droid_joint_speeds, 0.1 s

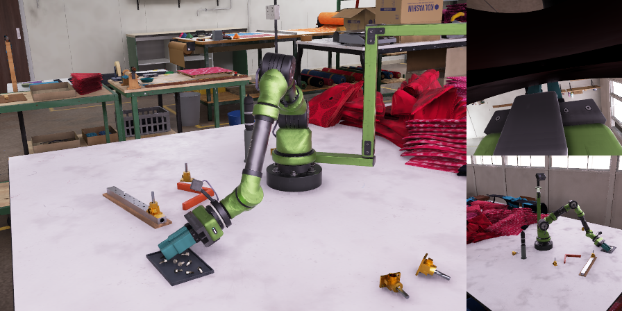R joints -9 53 -10 103 -131 52 -34, 554 -139 22, 62 -66 -42, 73 69 0, 16. Camera 1451 399 540, -89 -36 -29, -37 93 -4

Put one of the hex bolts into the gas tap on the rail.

[-0.01, 0.02, 0.00, 0.02, -0.03, 0.03, 0.04, 0.83]
